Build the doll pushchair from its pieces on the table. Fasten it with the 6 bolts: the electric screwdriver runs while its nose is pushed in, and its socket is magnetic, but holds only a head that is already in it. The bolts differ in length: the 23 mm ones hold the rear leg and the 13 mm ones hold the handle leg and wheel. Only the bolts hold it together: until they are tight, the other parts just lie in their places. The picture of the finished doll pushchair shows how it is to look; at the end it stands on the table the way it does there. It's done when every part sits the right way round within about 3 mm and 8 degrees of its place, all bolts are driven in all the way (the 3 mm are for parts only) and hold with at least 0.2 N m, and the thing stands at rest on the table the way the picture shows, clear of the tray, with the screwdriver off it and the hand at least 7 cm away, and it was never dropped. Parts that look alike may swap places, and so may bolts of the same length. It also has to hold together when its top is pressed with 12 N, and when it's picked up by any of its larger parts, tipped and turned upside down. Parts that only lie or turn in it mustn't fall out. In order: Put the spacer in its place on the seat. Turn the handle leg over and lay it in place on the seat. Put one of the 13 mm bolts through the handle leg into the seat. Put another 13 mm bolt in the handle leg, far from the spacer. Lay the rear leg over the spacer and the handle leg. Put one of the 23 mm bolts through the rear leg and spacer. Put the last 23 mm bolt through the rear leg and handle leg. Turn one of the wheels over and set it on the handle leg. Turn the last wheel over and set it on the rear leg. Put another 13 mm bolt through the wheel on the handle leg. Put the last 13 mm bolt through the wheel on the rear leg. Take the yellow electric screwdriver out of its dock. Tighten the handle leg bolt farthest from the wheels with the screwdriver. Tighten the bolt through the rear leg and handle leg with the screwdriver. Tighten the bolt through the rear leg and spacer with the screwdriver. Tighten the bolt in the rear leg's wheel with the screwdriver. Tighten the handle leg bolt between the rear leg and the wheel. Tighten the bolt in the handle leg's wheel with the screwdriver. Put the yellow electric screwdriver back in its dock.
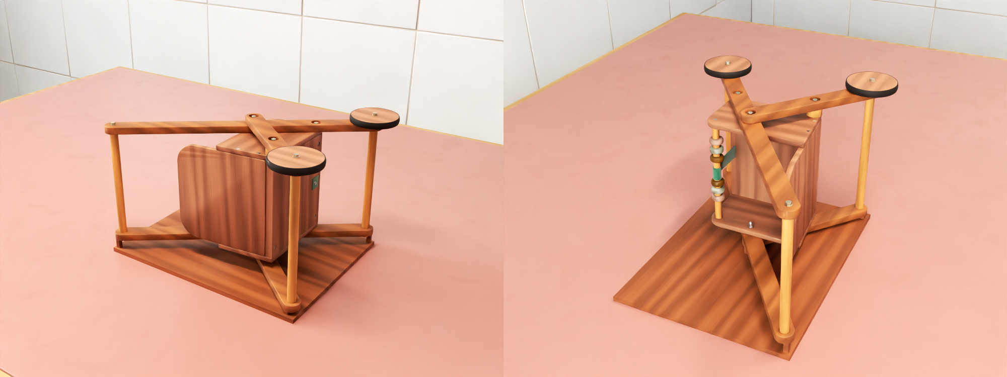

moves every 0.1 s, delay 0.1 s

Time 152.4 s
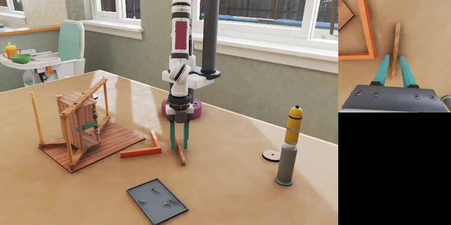C524 R505623453501600501599499515030

hold
hold
R500500500500500500470
hold
hold
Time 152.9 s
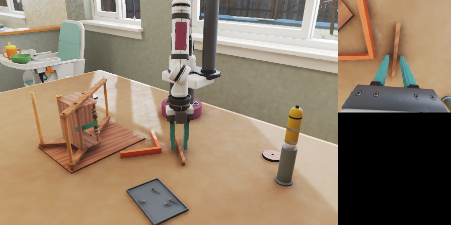C524 R505623453501600501599499515028

hold
hold
hold
hold
hold
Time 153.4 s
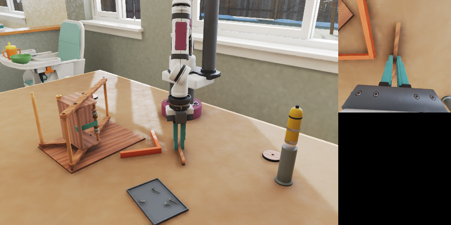C524 R505623453501600501599499515010

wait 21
R500499500
R500498500
R500496500
R500494500501500498500
R501494499502500494500
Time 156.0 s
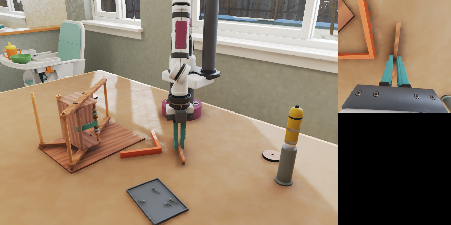C524 R505621453503600502599497515010

R503496497502500489500
R505499495502500485500
R506501493502500482500
R506501493502500481500
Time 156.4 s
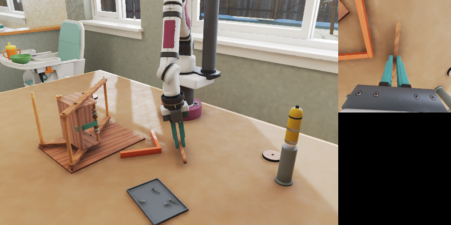C524 R507621452522597505596477514010

R506500492502500480500
R506500492501500480500
R504501493501500483500
R503502494501501488500
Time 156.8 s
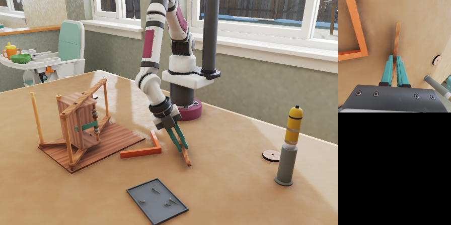C524 R509621448548587508586452513010

R502503496500501493500
R501504498
R500504500
R500503501
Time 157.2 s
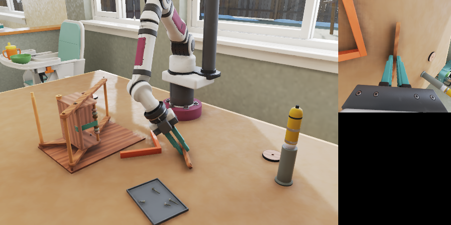C524 R510623447553584508583446512010

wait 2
R500500500
hold
R500500500500500500515
R500500500500500500505
hold
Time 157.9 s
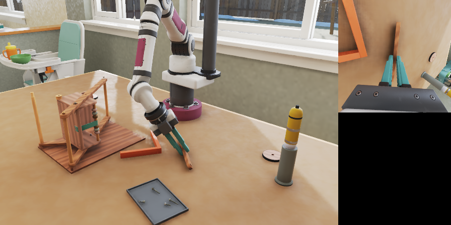C524 R510623448553584508583446512015

hold
hold
hold
hold
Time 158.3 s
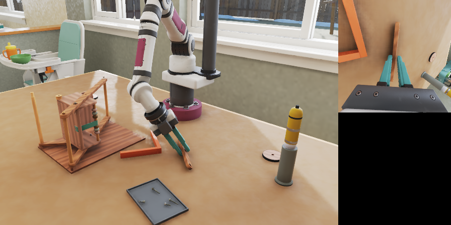C524 R510623448553584508583446512015

hold
R499500500500500500504
R499499500
R498498500500500500504
R498498500
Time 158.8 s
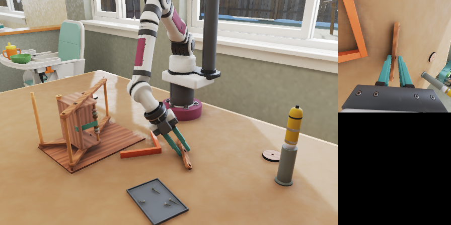C524 R509623448553584508583446512021

R498498500500500500503
R498498500
R498498500
R497498500
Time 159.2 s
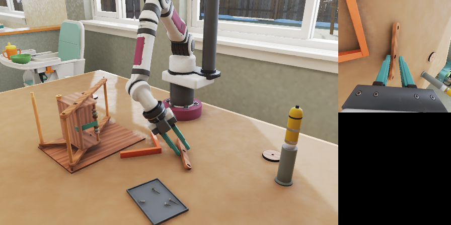C524 R508622448553584508583446512024

R497498500
R497496499
R497494499500499500513
R498493500
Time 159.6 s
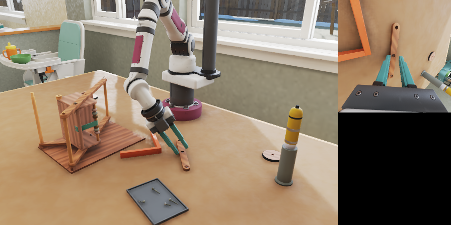C524 R507620447553584508583446513030

R499492500500500500510
R499492500
R500493500
R500496500
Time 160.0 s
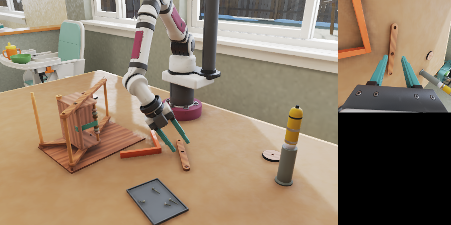C524 R507617447553584508583446513040

R500498500
hold
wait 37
R501500501501500500500
R502499505503499501500
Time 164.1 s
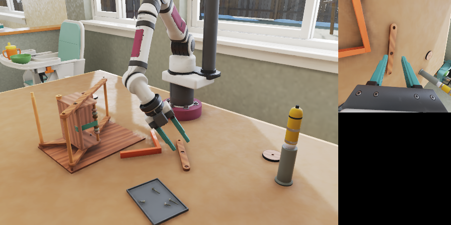C524 R507616447553584508583446513040

R503497510506498504500
R505495518511497509500
R506496526515496515500
R503500529516495522500
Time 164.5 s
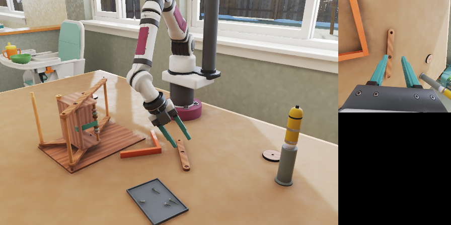C524 R508615453545587519588453509040

R498504527515495526500
R494508520510495526500
R493511513506496523500
R495510507503497517500
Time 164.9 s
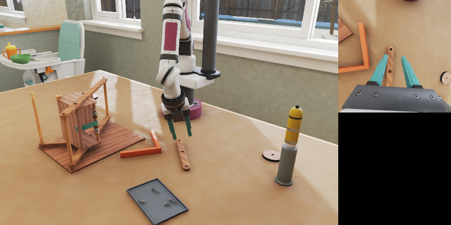C524 R507617463510592537598486510040

R497507502501498510500
R498504500500499505500
hold
R500500500
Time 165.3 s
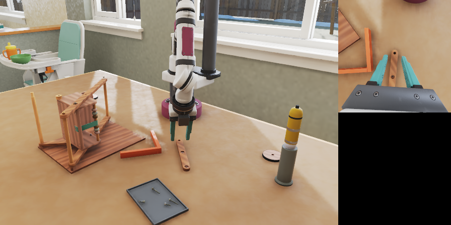C524 R506620464496592538599499512040

hold
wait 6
R500502500
R500504500
R500505500
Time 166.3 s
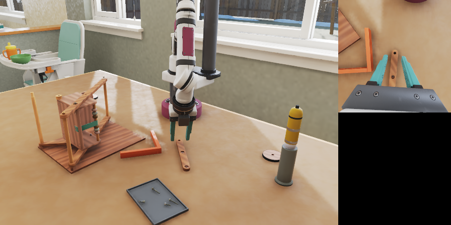C524 R506620464496592538599499512040

R500506501
R500506501
R500505500
R500505499
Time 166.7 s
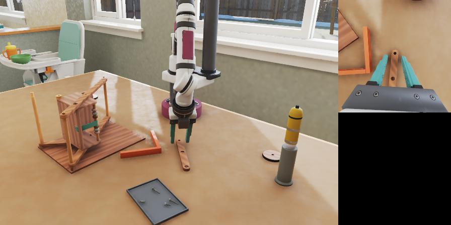C524 R506623464496592538599499512040

R499505500
R500504500
hold
R500501500
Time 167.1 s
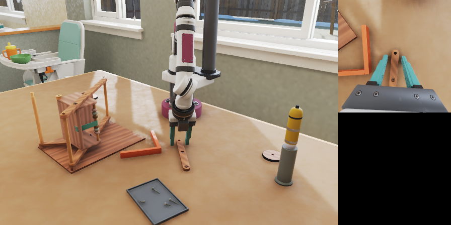C524 R506624464496592538599499512040

R500501501500500500460
hold
hold
hold
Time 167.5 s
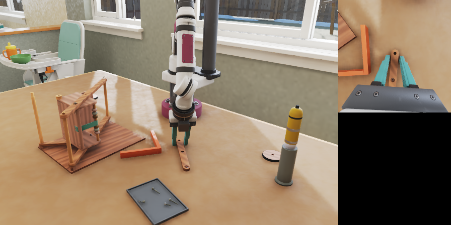C524 R506625464497592538599499512021

hold
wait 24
R500498500
R499494500
R499488499
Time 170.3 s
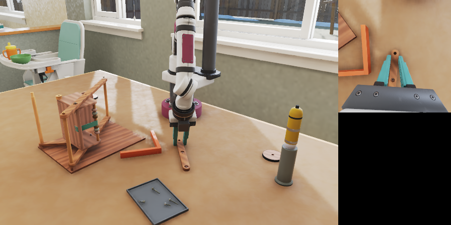C524 R506624464496592538599499512021

R498481497500499499500
R495474494499496498500
R491469492498493498500
R485467489498490497500
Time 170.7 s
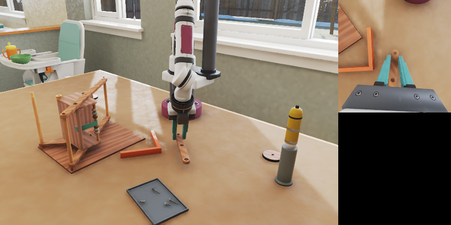C524 R504615462497593536599497516021

R479467486498488497500
R475467485498487497500
R472467486498486497500
R472468486498485498500
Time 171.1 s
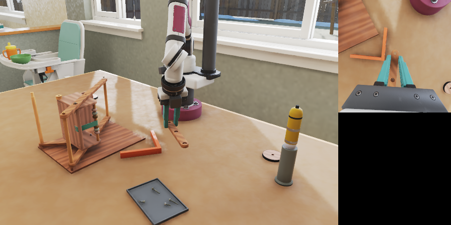C524 R495601457496595532594493533021

R473468486497485498500
R472469486498485499500
R470471486498484499500
R469472487498484499500
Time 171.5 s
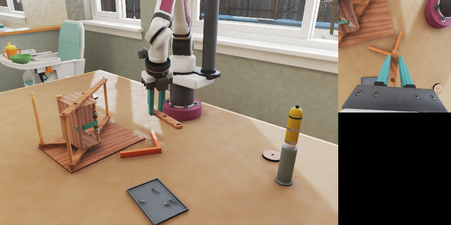C524 R483587451493596528584491553021

R468472488498484500500
R466474490499484500500
R464477493499483500500
R461479494499483501500
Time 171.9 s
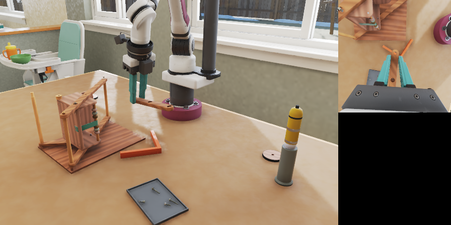C524 R467575445488597522567491574021

R459480493500483502500
R458483495500482502500
R457486499501482502500
R456489503502482503500
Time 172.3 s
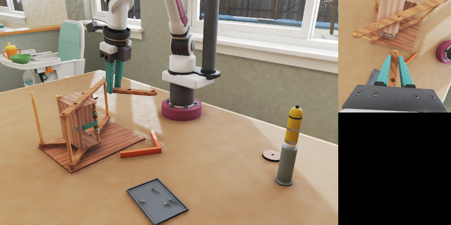C524 R452568443482597519549492587021

R455493506502482503500
R454497508502482504500
R454500509503483504500
R454503511505483504500
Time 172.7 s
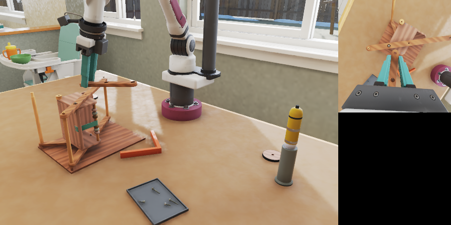C524 R431565446473595516523490597021

R455506513505483504500
R457507516505484504500
R459507519506484504500
R463507519507486504500
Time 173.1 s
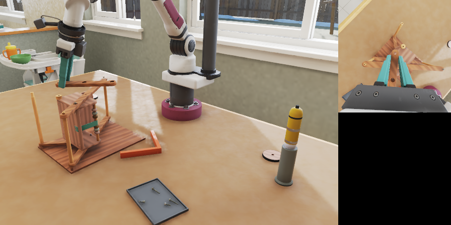C524 R415567451466593517503484599021

R469506517506488504500
R477504513505491503500
R486503509503494502500
R492502504502497501500
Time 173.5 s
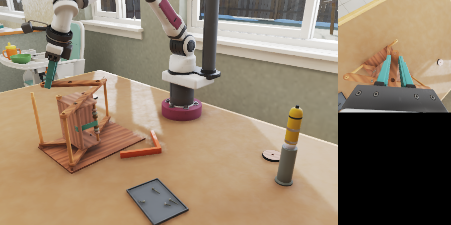C524 R403570458460590518489475596021

R497501501
hold
hold
hold
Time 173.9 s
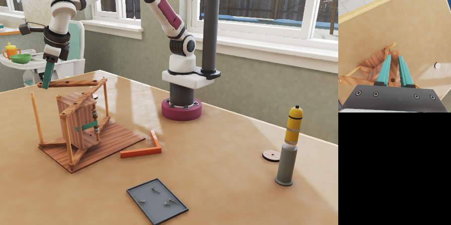C524 R402570458459589518487474596021

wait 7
R498501500
R494502500
R490502499
R487503499
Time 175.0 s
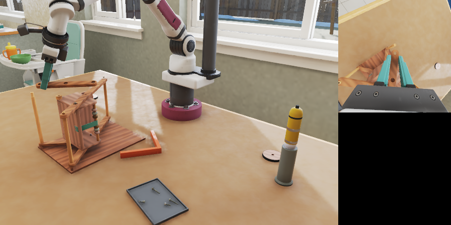C524 R399571458459589519487474596021

R486504499
R487504499
R490503499
R493502500
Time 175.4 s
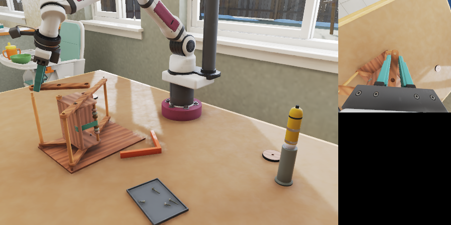C524 R394572457459589519487474596021

R497503500
R499503499
R500502499
R500502500
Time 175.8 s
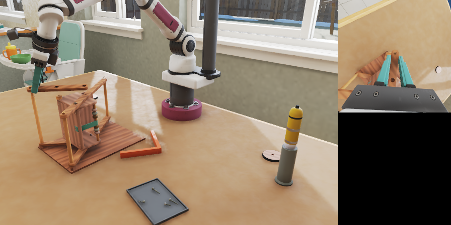C524 R393574457459589518487474596021

R501503500
R501503500
hold
R500501500
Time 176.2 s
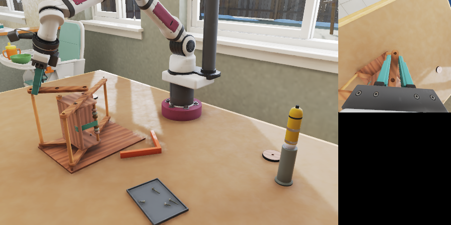C524 R393575457459589518487474596021

R500501500
R500502500
hold
R500501501
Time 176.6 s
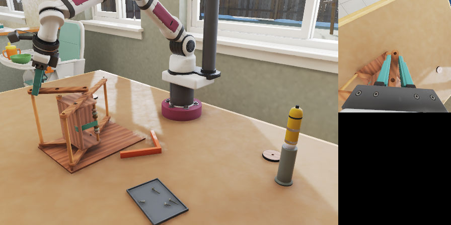C524 R393575457459589519487474596021

hold
R500501502
R500501502
R500501502
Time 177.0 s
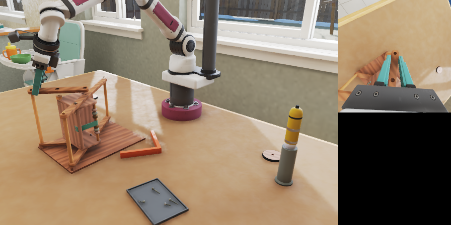C524 R393575458459589518487474596021

R500501501499500500500
hold
R499500501
R499500501499501499500
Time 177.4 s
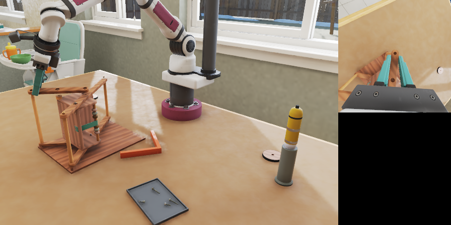C524 R393575458459590517487476596021

R499500501497501499500
R499500500495500500500
R499501500492500500500
R500501501489500499500
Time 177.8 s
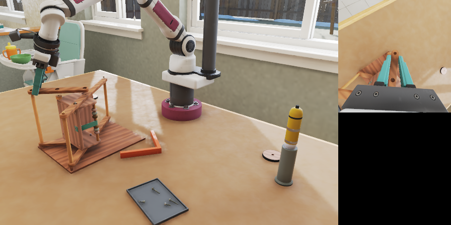C524 R393576458460591511487483598021

R500501501488500499500
R500500501490500499500
R500500501494500499500
R500501500497500499500
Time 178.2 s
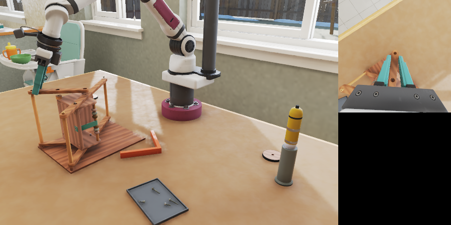C524 R393576458461592497487497599021

R500502500
hold
R500501500
hold
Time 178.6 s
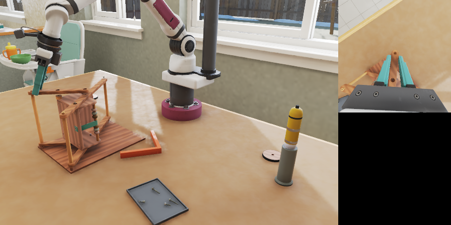C524 R393577458462592496487498599021

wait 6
R501501500
hold
R500502500
R500504500
R500504500
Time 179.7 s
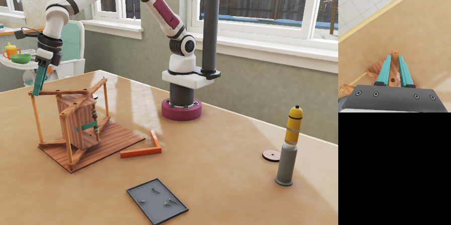C524 R393577458462592496487498599021

R500503500499501500500
R500502500
R500502500500500500500
hold
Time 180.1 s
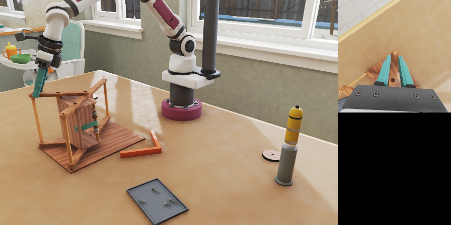C524 R393578458462592496488499599021

R500500499
hold
hold
hold
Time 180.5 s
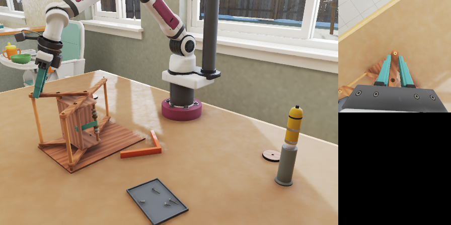C524 R393579458462592497487499599021

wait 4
R500500500500500501515
R500500500500500501514
hold
hold
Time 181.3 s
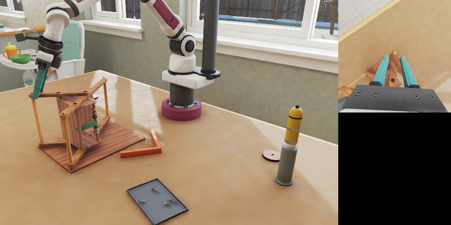C524 R393579458461592497487498599035

R500499500
R500497500
R502492500
R504484500
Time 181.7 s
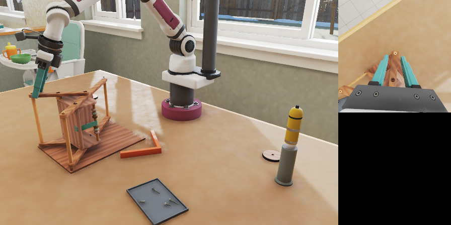C524 R393577458461592496487498599035

R505478500
R506474500
R509471500
R512468500
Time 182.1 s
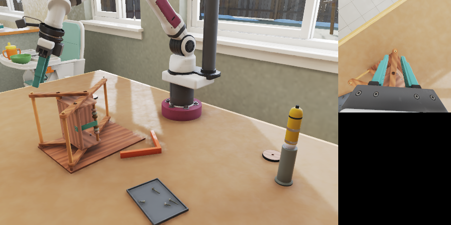C524 R396566458461592496487499599035

R513469501
R512472502
R509478502
R506486502
